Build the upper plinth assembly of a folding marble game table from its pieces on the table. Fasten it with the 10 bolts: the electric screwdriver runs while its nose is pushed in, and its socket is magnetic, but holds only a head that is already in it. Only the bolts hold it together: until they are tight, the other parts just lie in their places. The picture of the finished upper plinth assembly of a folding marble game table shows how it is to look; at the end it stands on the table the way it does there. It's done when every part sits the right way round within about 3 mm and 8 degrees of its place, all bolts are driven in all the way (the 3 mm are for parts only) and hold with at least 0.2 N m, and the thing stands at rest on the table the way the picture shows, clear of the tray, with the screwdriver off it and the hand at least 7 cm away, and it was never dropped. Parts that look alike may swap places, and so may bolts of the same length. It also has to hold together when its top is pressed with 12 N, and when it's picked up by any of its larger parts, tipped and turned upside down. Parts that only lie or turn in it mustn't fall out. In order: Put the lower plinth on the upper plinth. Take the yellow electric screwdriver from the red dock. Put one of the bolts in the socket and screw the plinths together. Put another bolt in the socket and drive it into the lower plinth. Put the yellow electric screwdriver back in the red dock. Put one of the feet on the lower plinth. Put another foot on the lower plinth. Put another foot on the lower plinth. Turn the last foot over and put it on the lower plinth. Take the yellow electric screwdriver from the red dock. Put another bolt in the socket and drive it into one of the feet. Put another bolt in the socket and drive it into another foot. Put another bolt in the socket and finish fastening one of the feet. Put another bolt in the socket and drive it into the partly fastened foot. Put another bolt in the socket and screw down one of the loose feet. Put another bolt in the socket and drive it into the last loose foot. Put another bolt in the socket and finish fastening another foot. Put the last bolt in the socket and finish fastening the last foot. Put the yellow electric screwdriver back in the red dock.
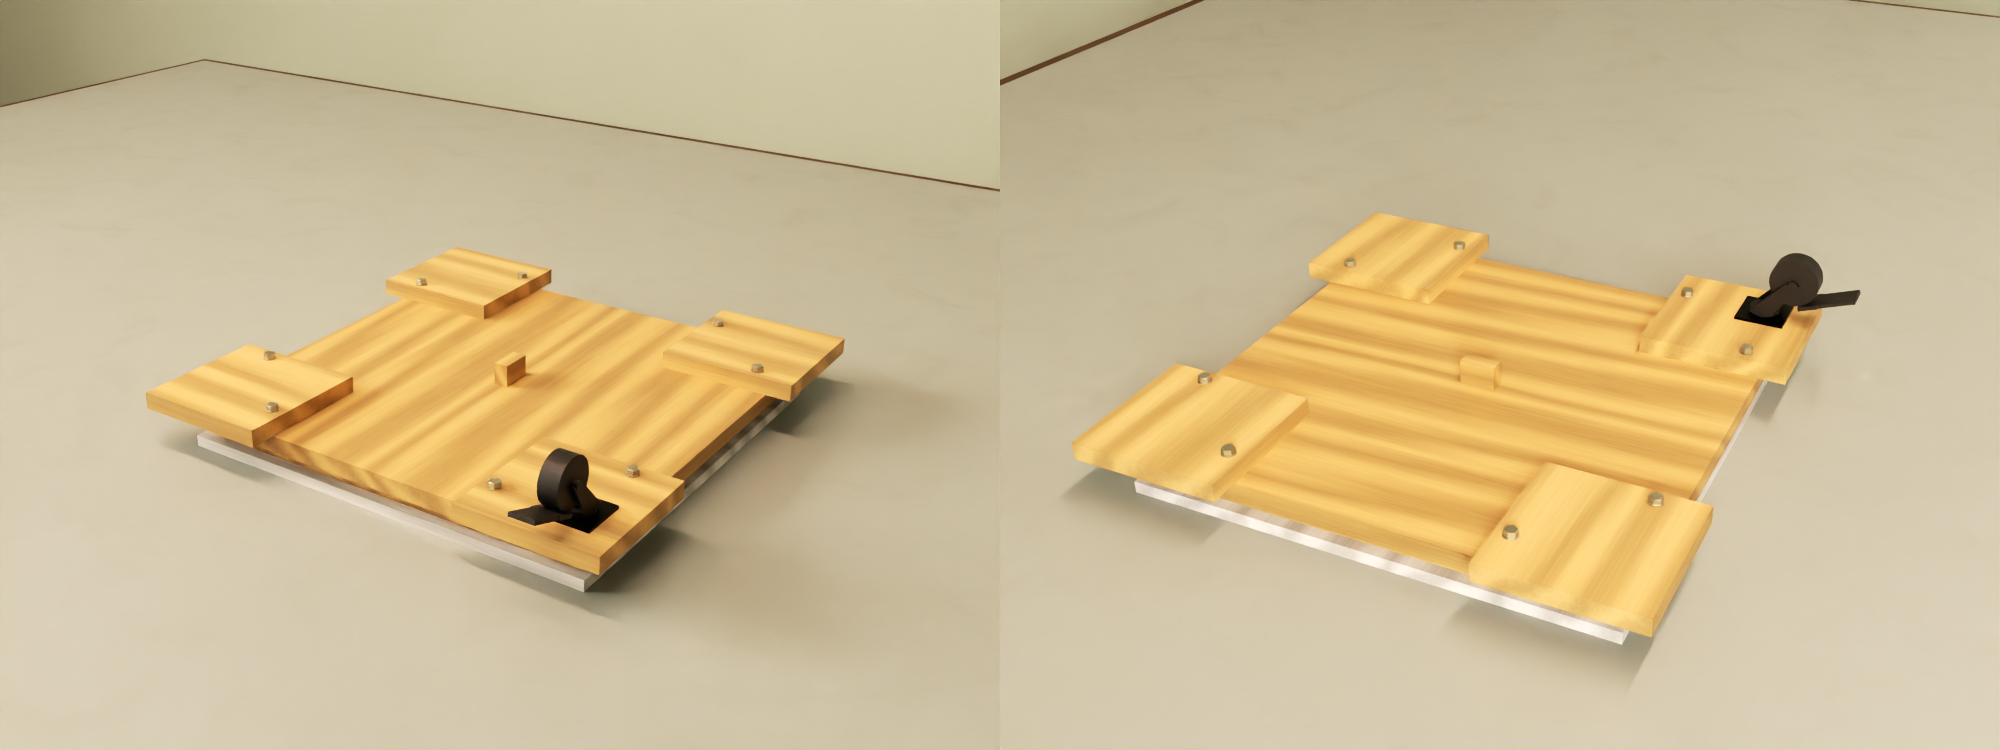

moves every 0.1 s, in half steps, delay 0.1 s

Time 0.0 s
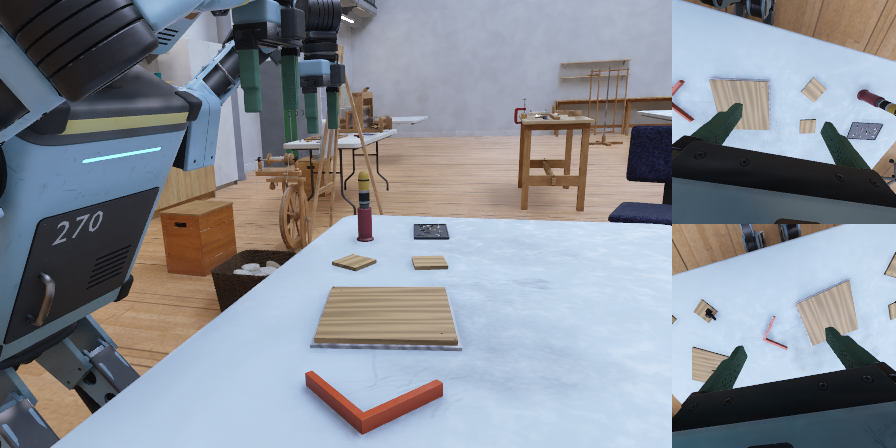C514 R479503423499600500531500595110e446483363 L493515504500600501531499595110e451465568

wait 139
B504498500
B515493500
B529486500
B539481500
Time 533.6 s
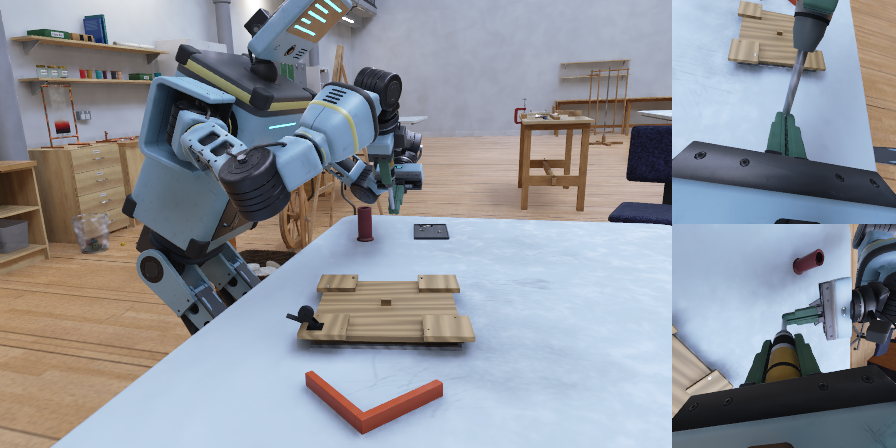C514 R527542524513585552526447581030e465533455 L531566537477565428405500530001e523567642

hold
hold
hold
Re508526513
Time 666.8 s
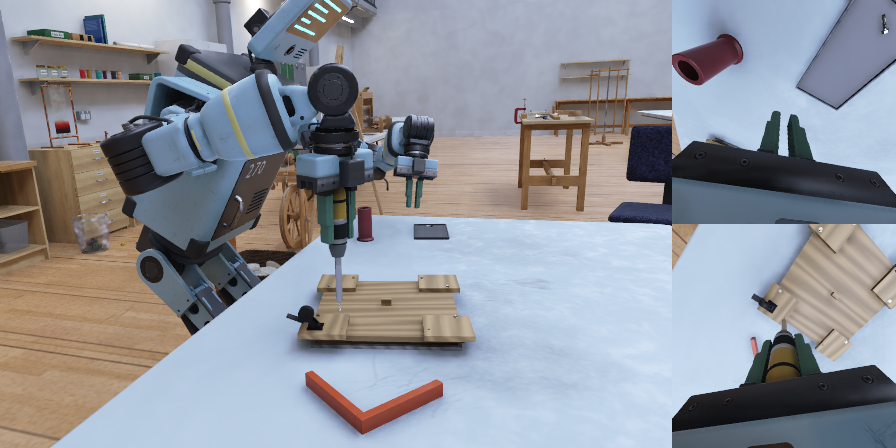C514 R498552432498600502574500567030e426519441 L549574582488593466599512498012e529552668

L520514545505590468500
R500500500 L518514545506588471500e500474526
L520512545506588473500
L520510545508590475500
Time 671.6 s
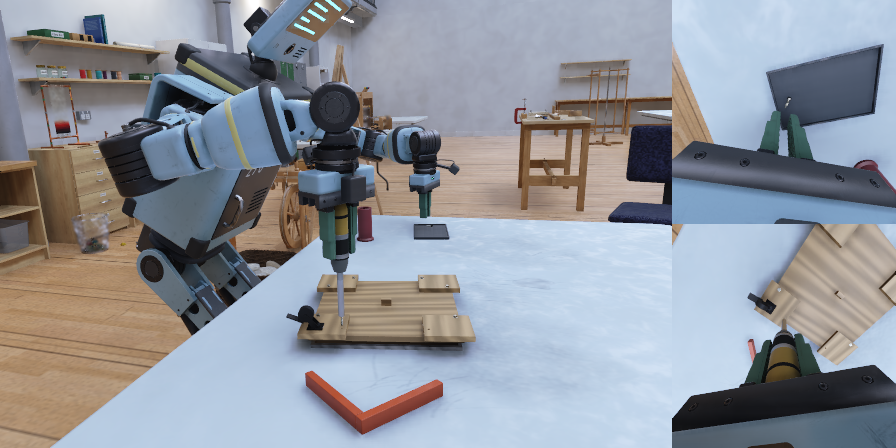C514 R498557432498600501574500567030e425519441 L562588613501600501444501417012e528541682

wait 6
R500500500
R500502500
R500504500
hold
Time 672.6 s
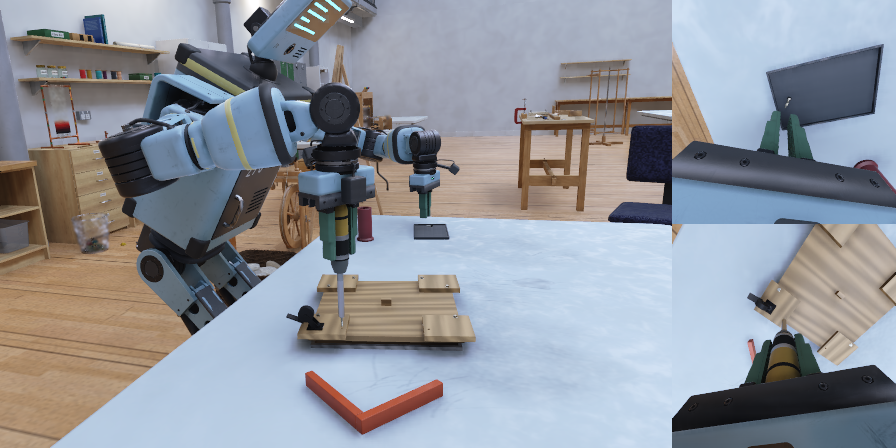C514 R498558432498600501574500567030e425519441 L562588613501600501444501417012e528541682

R498502500
hold
R500502500
hold
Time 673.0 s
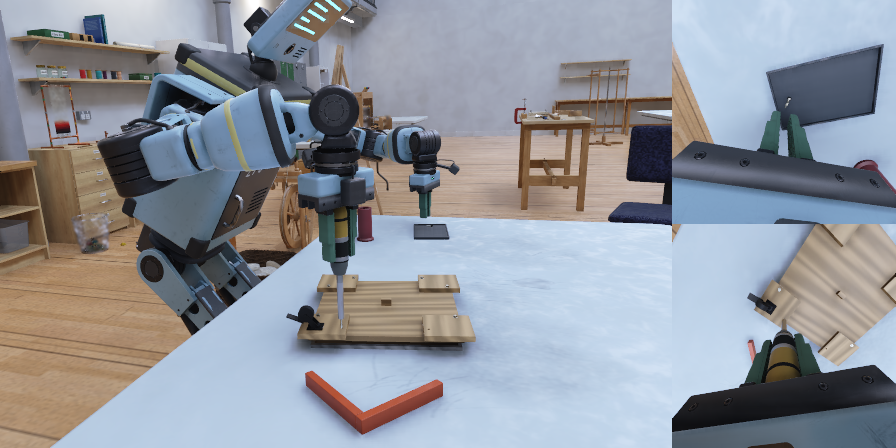C514 R498558432499600501574500567030e424519441 L562588613501600501444501417012e528541682

R500502502
hold
hold
R500500500
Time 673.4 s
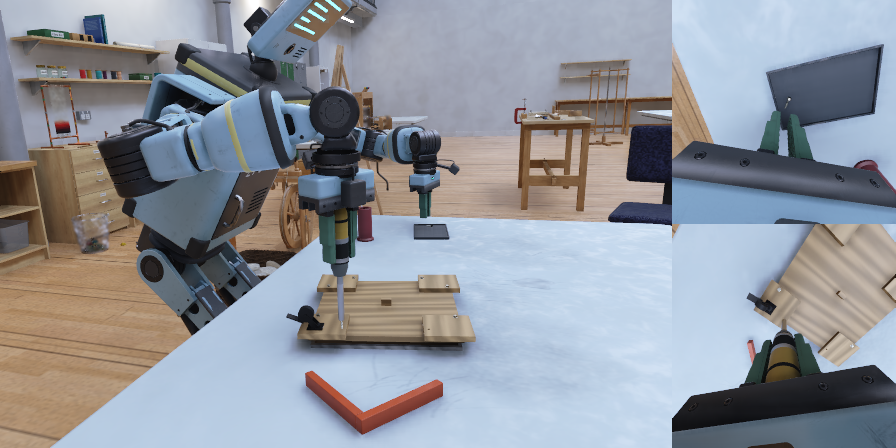C514 R498559432499600501574500567030e424520441 L562588613501600501444501417012e528541682

hold
hold
hold
Re506516501
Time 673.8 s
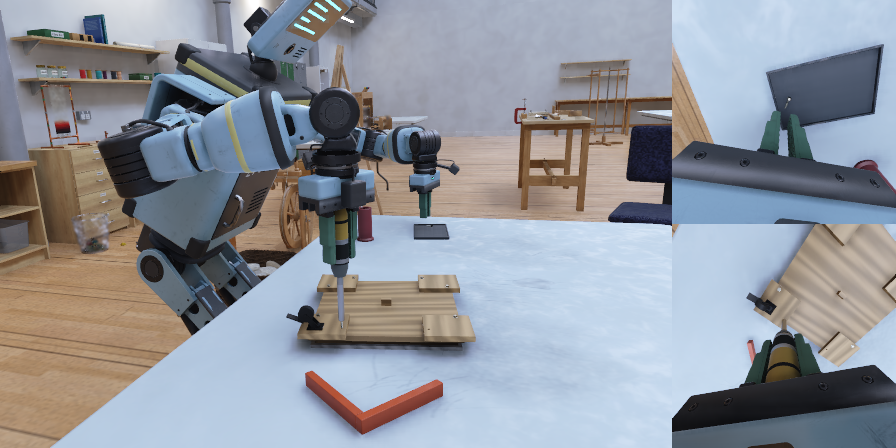C514 R498559432499600501574500567030e424520441 L562588613501600501444501417012e528541682

Le502496502
hold
hold
hold
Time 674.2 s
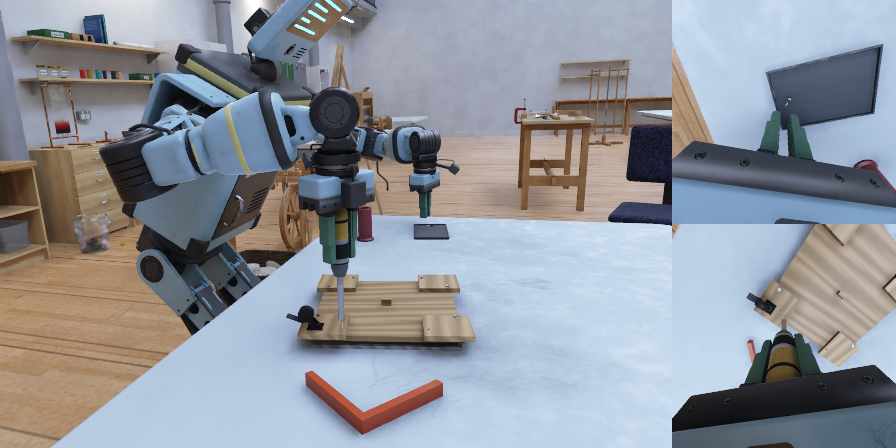C514 R498559432499600501574500567030e425521441 L562588613501600501444501417012e529540682

R500500502
R500506502
R500510500
R500510500
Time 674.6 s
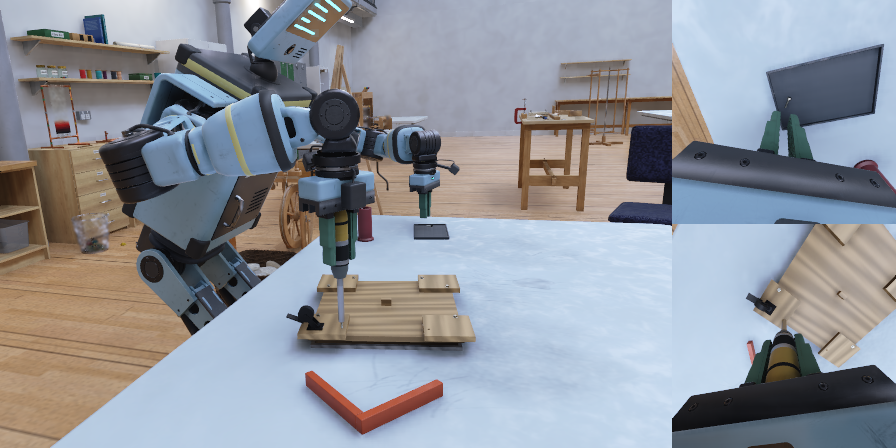C514 R498560432499600501574500567030e425521441 L562588613501600501444501417012e529540682

R500508500
R500510502
R500510502502500502500
hold
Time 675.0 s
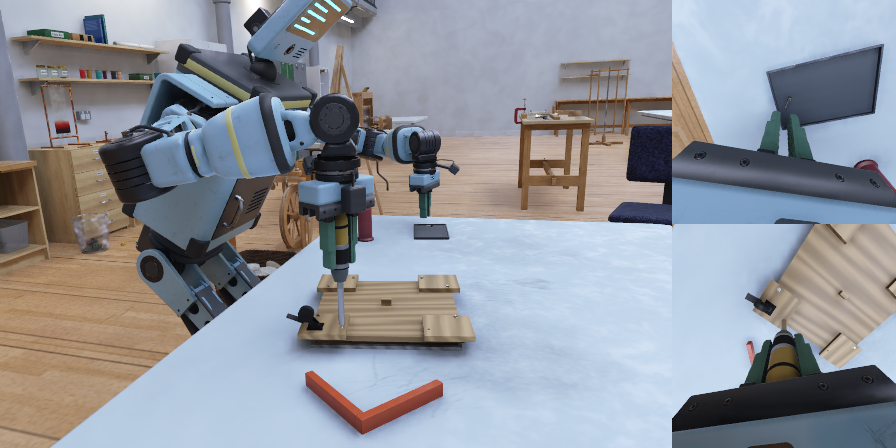C514 R498561432499600501574501567030e424522441 L562588613501600501444501417012e529540682

R500508502
hold
hold
hold
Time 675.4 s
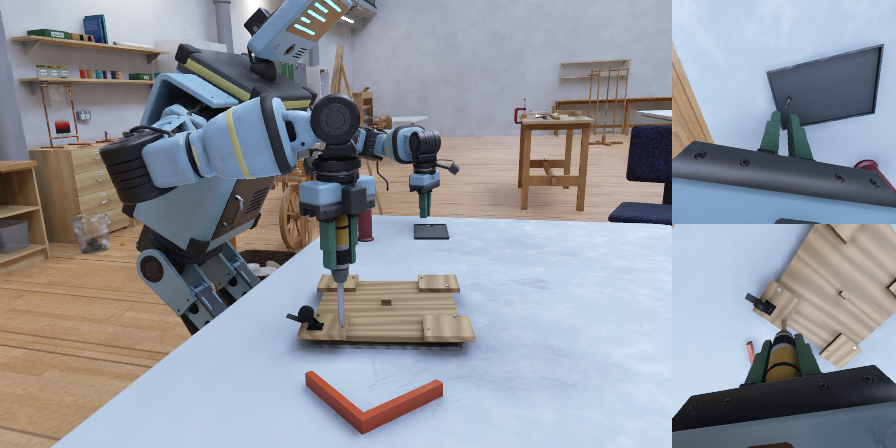C514 R498561432498600501574501567030e425522441 L562588613501600501444501417012e529540682

hold
R498508502e500512502
R498510502
hold
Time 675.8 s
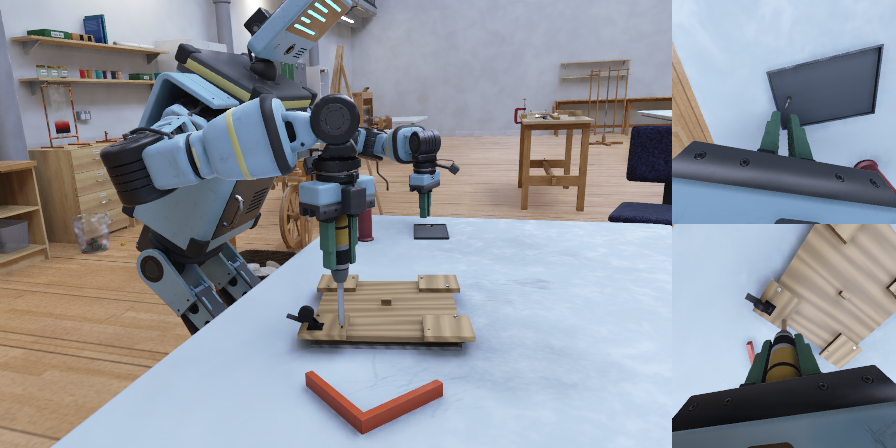C514 R498561432499600501574501567030e425523441 L562588613501600501444501417012e529540682

R500510500
hold
hold
R500510502
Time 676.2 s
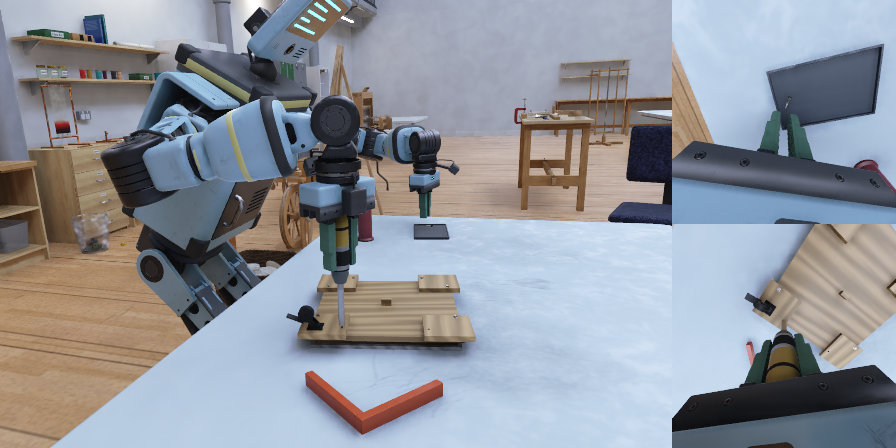C514 R498562432498600501574501567030e425523441 L562588613501600501444501417012e529540682

hold
hold
R498510502
hold
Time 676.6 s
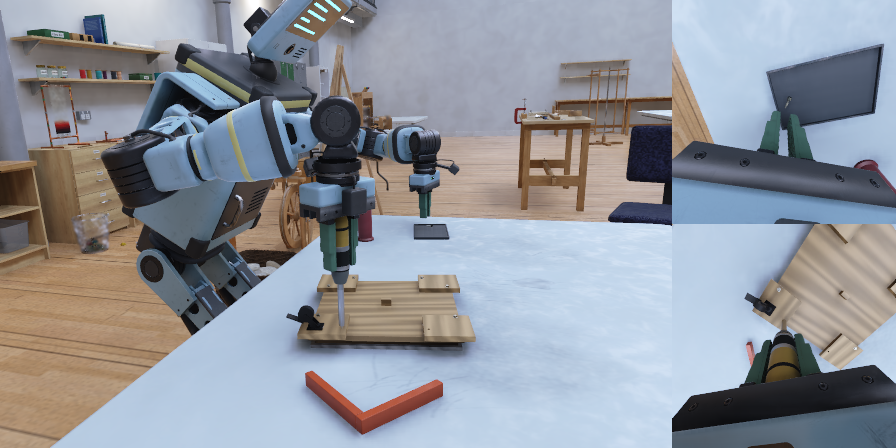C514 R498562432498600501574501567030e425523441 L562588613501600501444501417012e529540682

hold
R500510500
hold
R500510502
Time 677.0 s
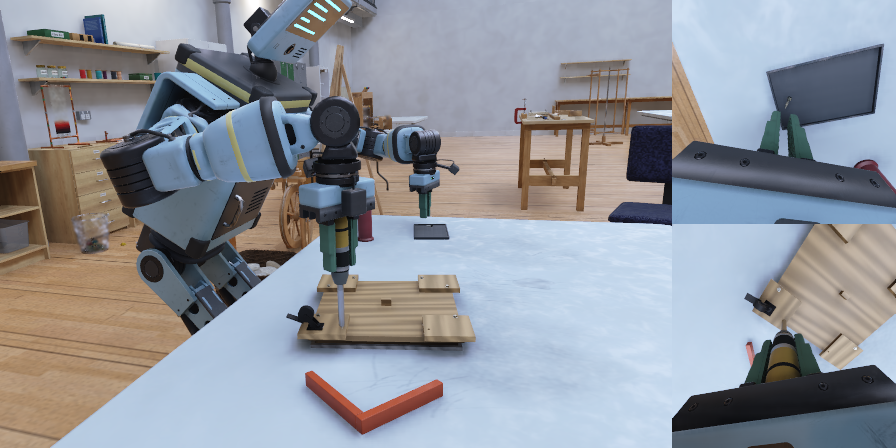C514 R498562432498600501574501567030e425523441 L562588613501600501444501417012e529540682

hold
hold
hold
R498510500
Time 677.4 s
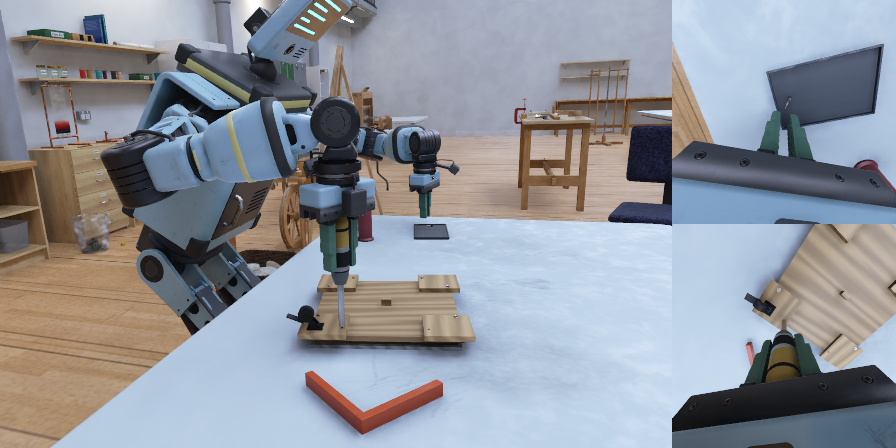C514 R498562432498600501574501567030e425523441 L562588613501600501444501417012e529540682

hold
R500510502
R500510502
hold
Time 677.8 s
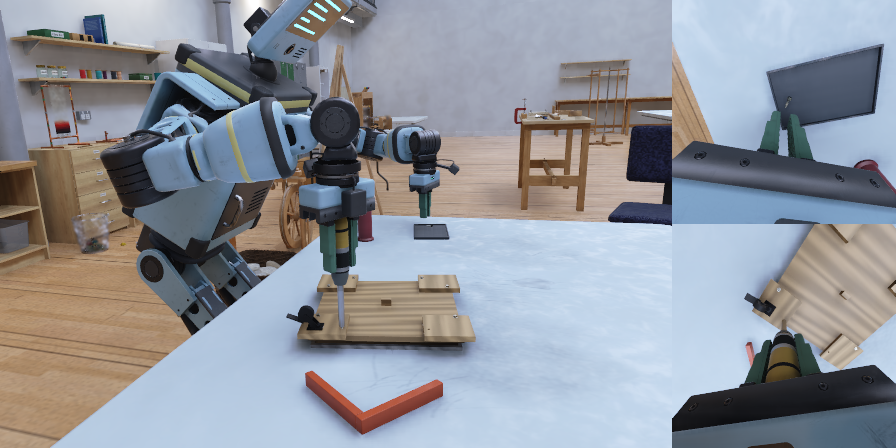C514 R498562432498600501574501567030e425523441 L562588613501600501444501417012e529540682

hold
hold
R498510502
hold
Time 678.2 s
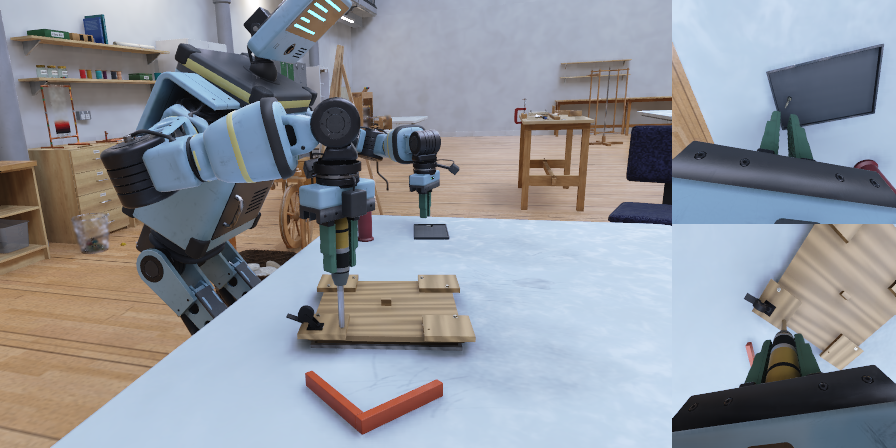C514 R498562432498600501574501567030e425524441 L562588613501600501444501417012e529540682

hold
R500510500
hold
R500510502
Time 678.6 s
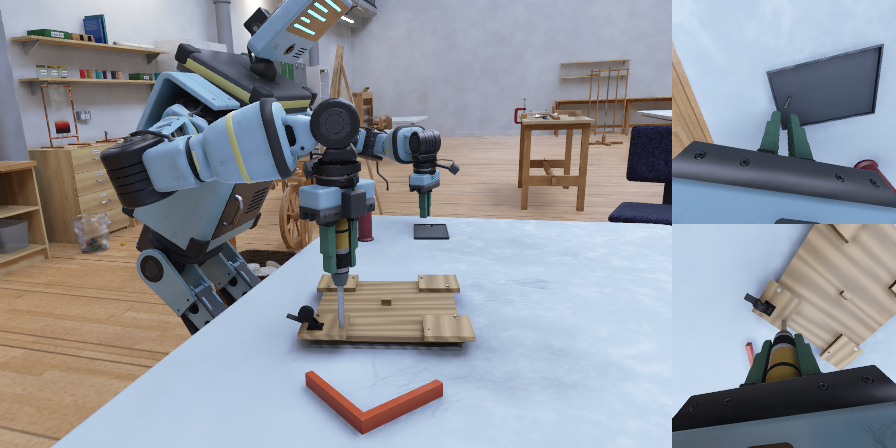C514 R498563432498600501574501567030e425523441 L562588613501600501444501417012e529540682

hold
hold
hold
R498512502
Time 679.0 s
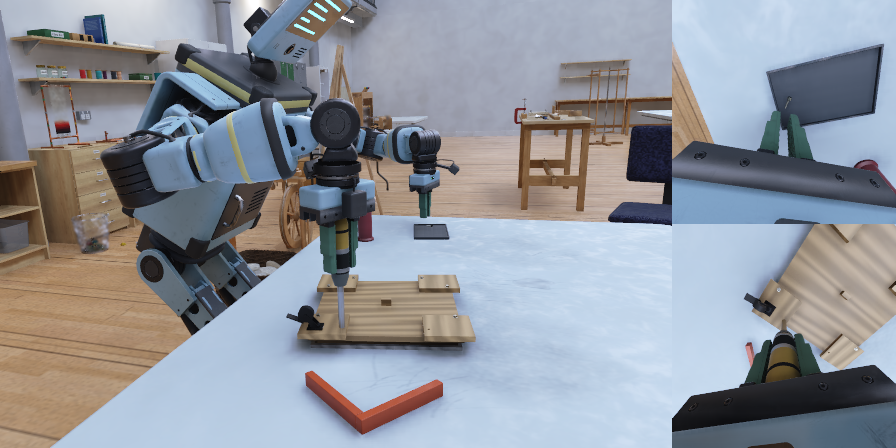C514 R498563432498600501574501567030e425524441 L562588613501600501444501417012e529540682

hold
hold
hold
L500502498500502500503
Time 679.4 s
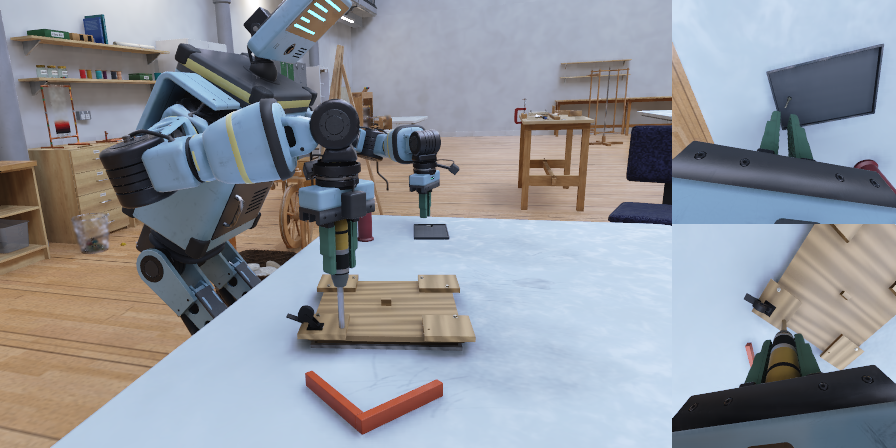C514 R498563432499600501574501567030e424524441 L562588613501600501444501417012e529540682

L505504495500504500500
L509506491500508500496
R500512500 L514510486498514500500
L519516482498520502500
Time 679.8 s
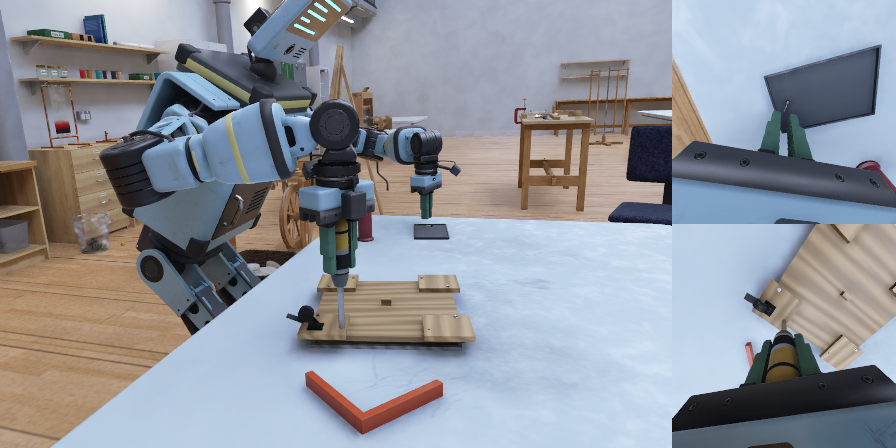C514 R498563432499600501574501568030e424524441 L564589612501600500440501420011e529540681

L519520482500518502500
L514520486500514500500
L507514491
L503510496
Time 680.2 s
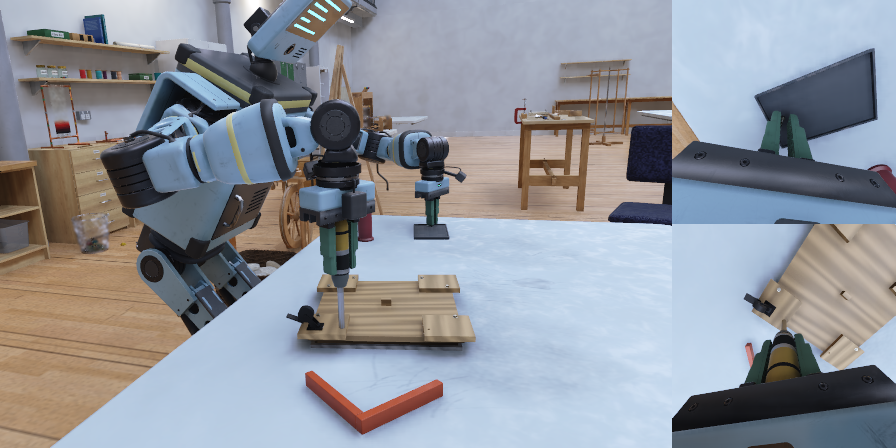C514 R498563432498600501574501567030e425524441 L567593609500600500431500428011e530542677

hold
hold
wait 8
L502502500
L502506500
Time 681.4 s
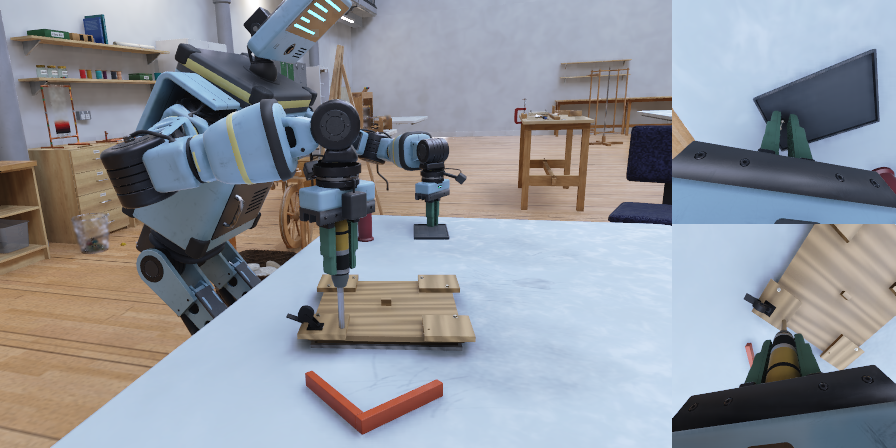C514 R498563432498600501574501567030e425524441 L567594609500600500431500428011e530542677

L500510500
L500512498
L500510498
L500500498
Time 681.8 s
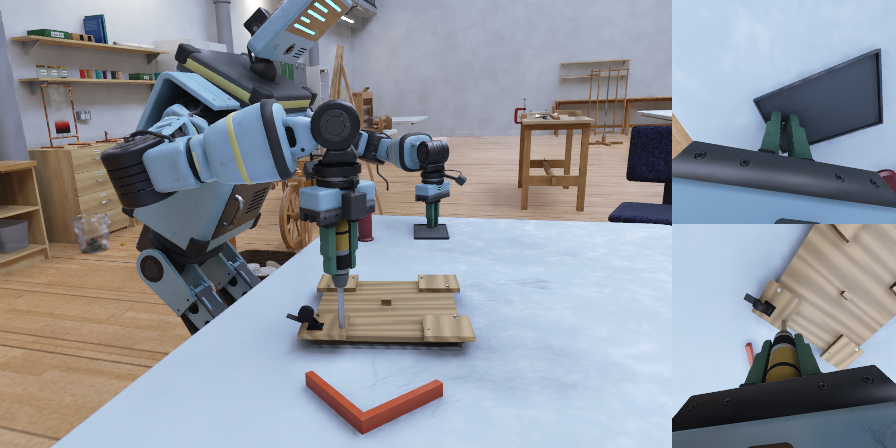C514 R498563432498600501574501567030e425524441 L567595609500600500431500428011e530543677

R500510502
hold
hold
L500500500
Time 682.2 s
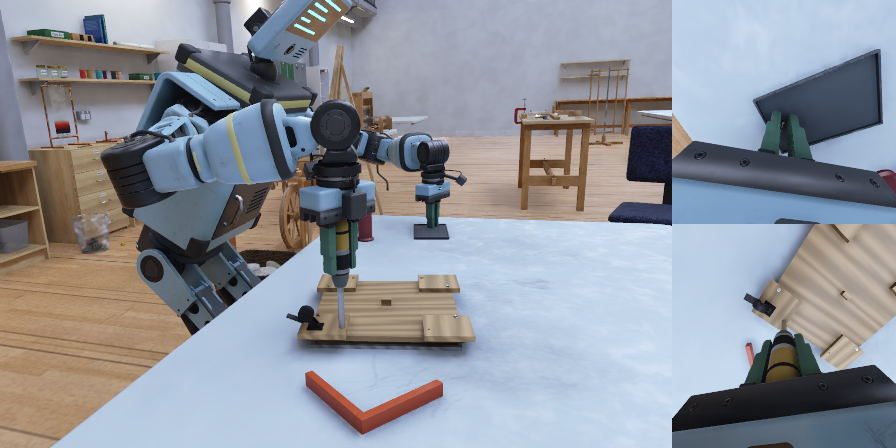C514 R498563432498600501574501567030e425524441 L567595609500600500431500428011e530543677

hold
L500500500500500500489
hold
hold
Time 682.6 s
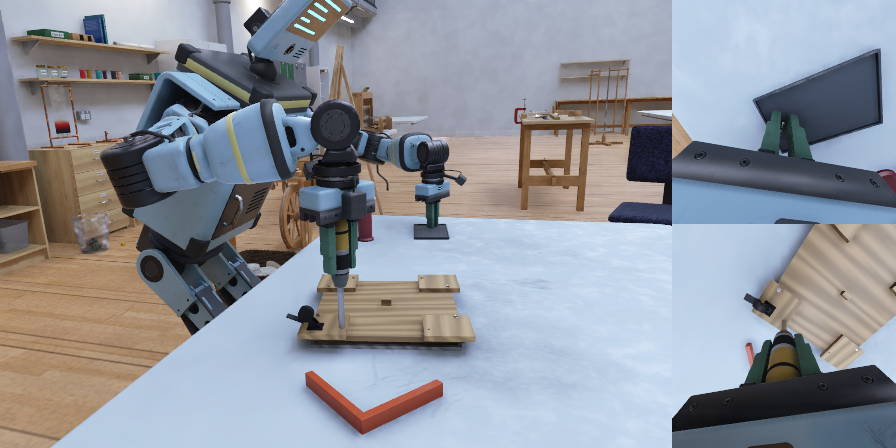C514 R498563432498600501574501567030e425524441 L567595609500600500431500428006e530543677

hold
hold
R500512502
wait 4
L502500498
L501500496
L501498492
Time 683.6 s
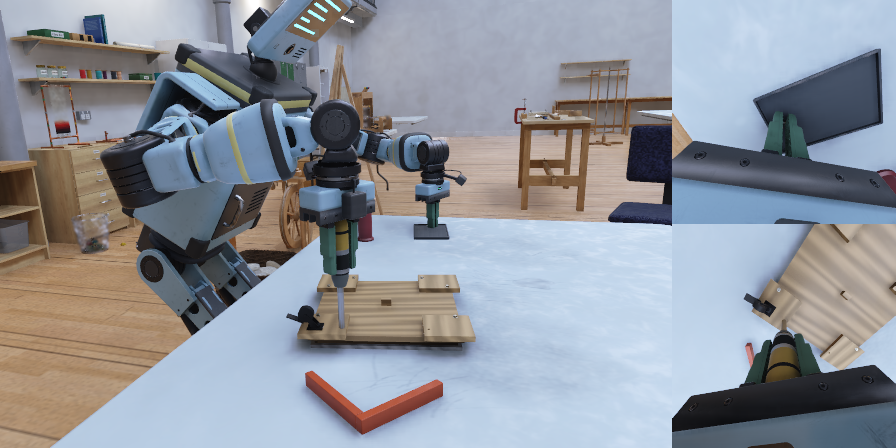C514 R498563432498600501574501567030e425524441 L567595609500600500431500428006e530542677

L500498486
L500500484
L500502486
L499502490500500500514
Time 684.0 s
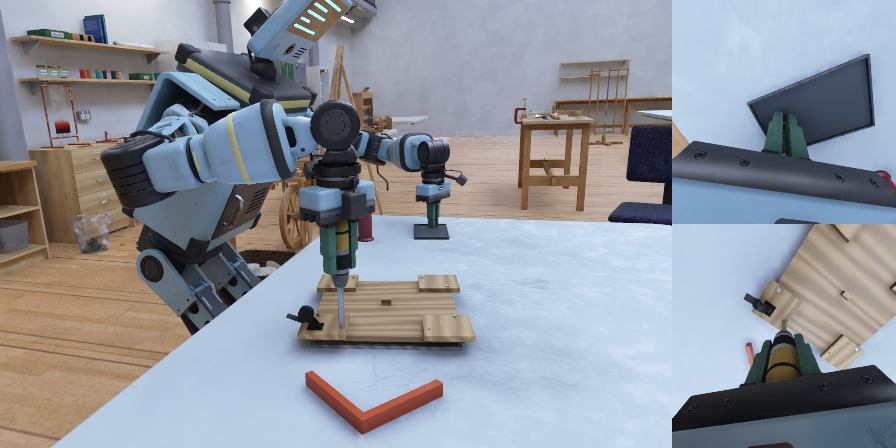C514 R498563432498600501574501567030e425524441 L567595606500600500431500428006e531543675

L499500494502502500505
hold
L500494502
L495488505
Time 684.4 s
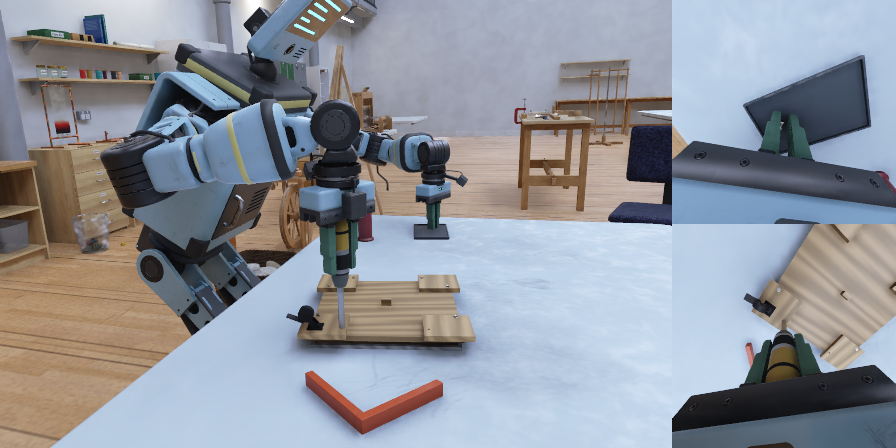C514 R498563432498600501574501567030e425524441 L567595605500600500430500429011e532543673

L489478508
L482474514
L479476519
L481484520
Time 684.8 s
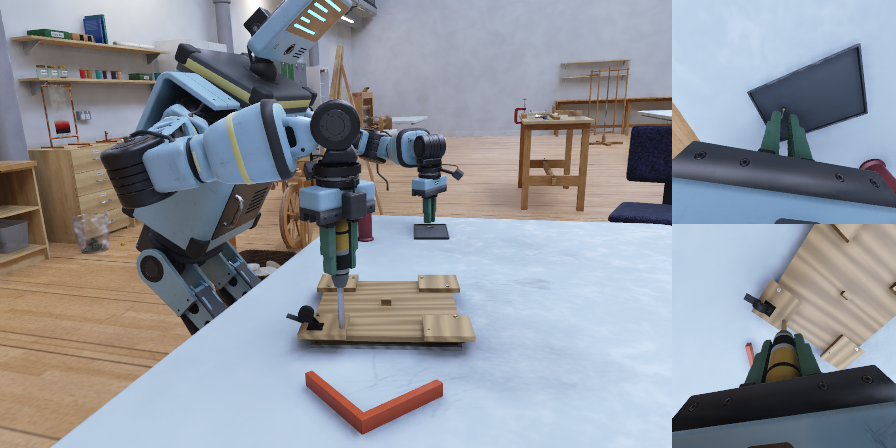C514 R498563432498600501574501567030e425524441 L564590608500600500430500428011e531541676

L490492511
L497498504
hold
hold
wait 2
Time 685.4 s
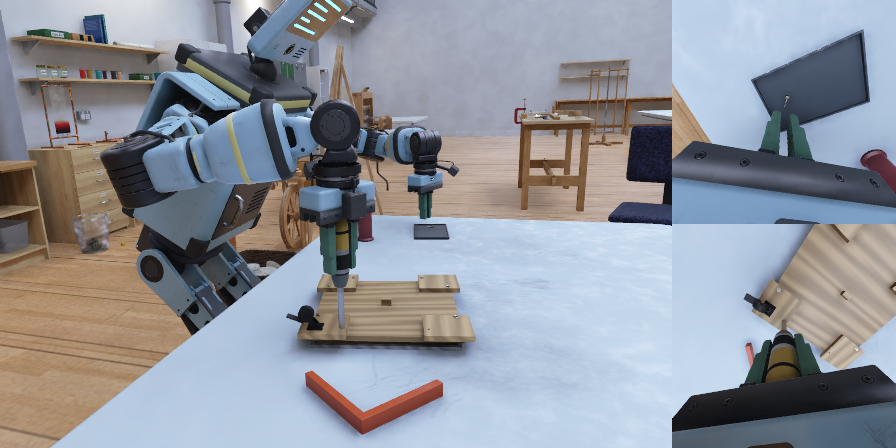C514 R498563432498600501574501567030e425524441 L562588610500600500430500428011e530540680

L500500498
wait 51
L502504498500500498503
L505510495
L507518493500500500497
L511524492500502500500
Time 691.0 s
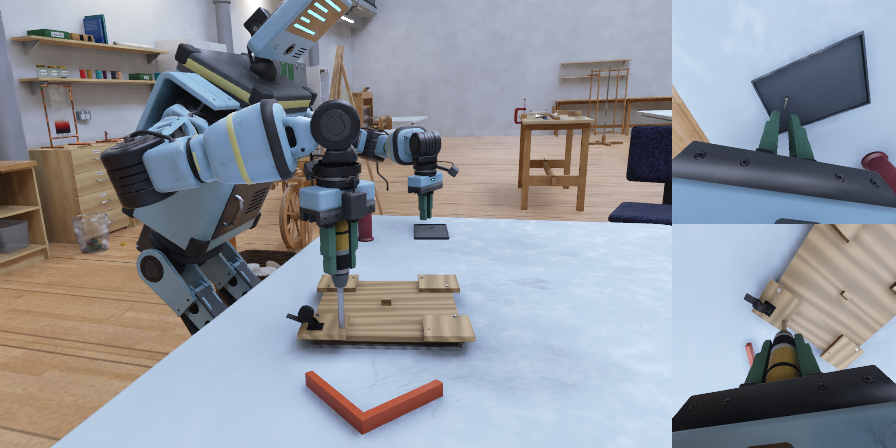C514 R498563432498600501574501567030e425524441 L562589610501600500430501428014e530541679

L509522493
L505516497
L502510498
hold
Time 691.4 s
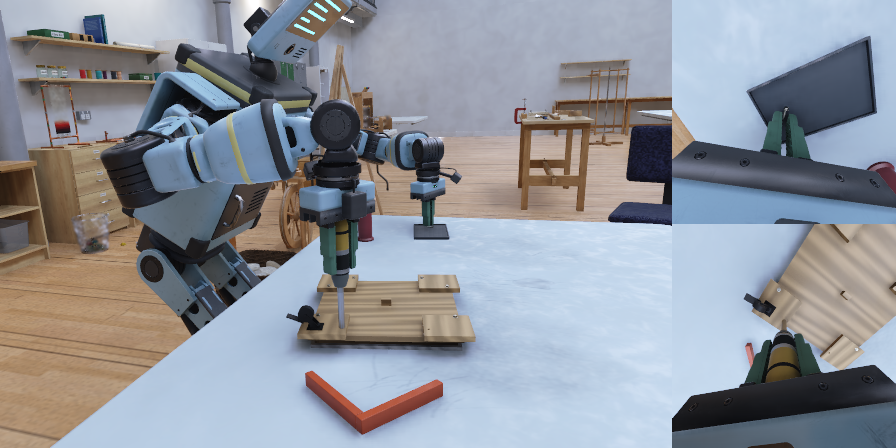C514 R498563432498600501574501567030e425524441 L564593609501600500429501429008e530542678

hold
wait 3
L500502500
L500506500
L500508500
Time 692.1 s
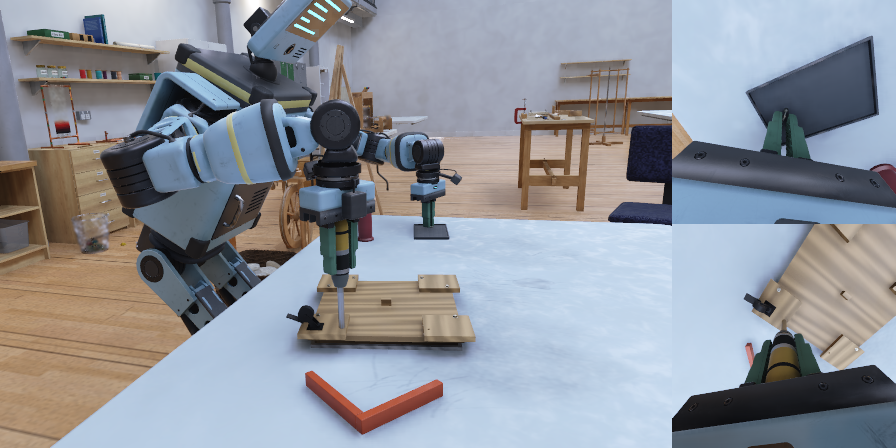C514 R498563432498600501574501567030e425524441 L564594609501600500429501429008e530543678

L500508500
L500506498
L500500500
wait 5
L502500498500500500492
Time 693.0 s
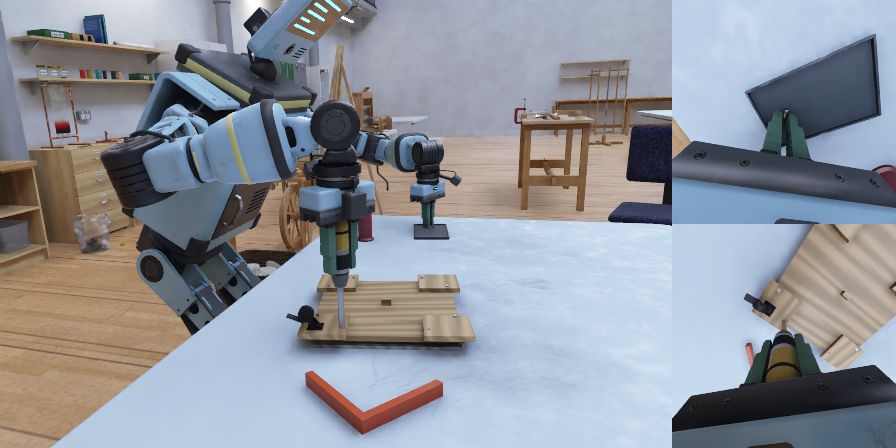C514 R498563432498600501574501567030e425524441 L564595609501600500429501429008e530543678

hold
hold
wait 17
R500510500 L500498500
R500506502 L500492500
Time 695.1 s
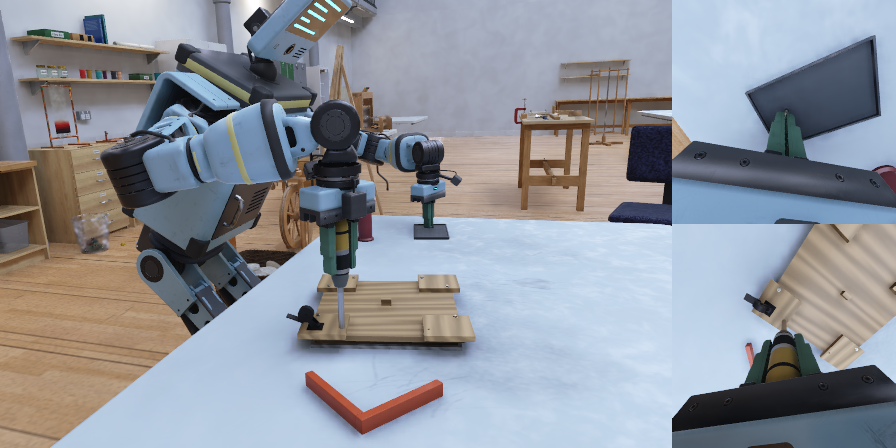C514 R498563432498600501574501567030e425524441 L564595609501600500429501429001e530543678

R500498502 L500482498500498500500
R498488502 L497472495498490502500
R499476504502500500500 L493464489495478503500
R501456508 L490464482495460505500
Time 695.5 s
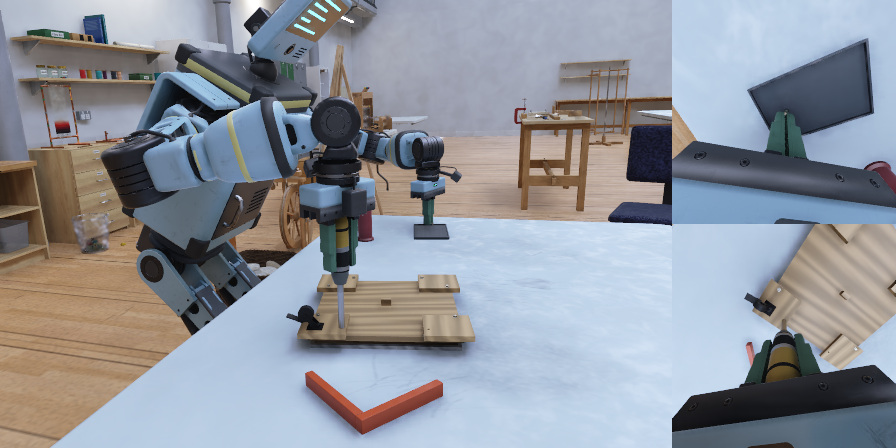C514 R498562432498600501574501567030e425523441 L564591608501600500432500427001e530542678

R503446519504498499500 L488470474493442507500
R511450536507492497500 L485480464491426509500
R520458555510488497500e520490501 L482488459490418511500
R528466575515486496500 L480490459490414513500
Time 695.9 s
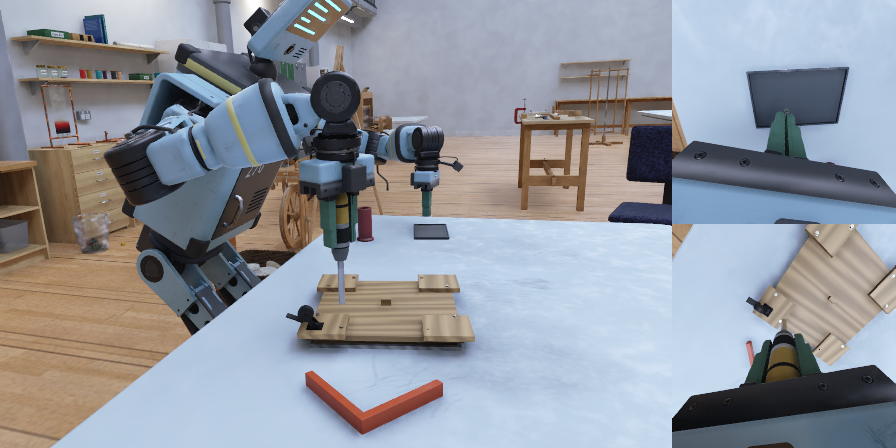C514 R499552436499600504573498569030e427522441 L561585603497600494467493406001e531543675

R530472589517484494500e524490501 L480490459490410515500
R531476597517482492500 L478490458491410519500
R530474601518482490500e528498502 L478490458491410521500
R530474601520484491500 L482490459493412523500e497522481
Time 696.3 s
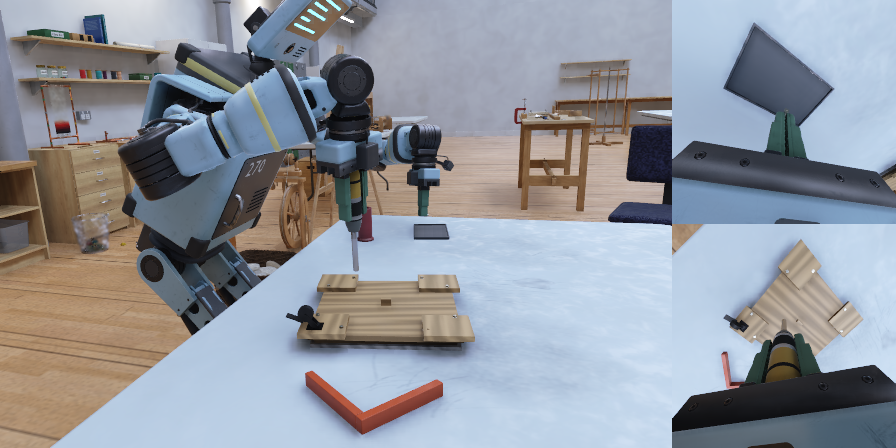C514 R505546454502599515564487576030e433520442 L557583594494598483532486406001e530547671

R530472603520482491500 L482490457492412525500
R530470603518482488500 L484488457494414527500
R529476605518482488500 L480494457496414530500
R532474604518484488500 L480490457495414532500
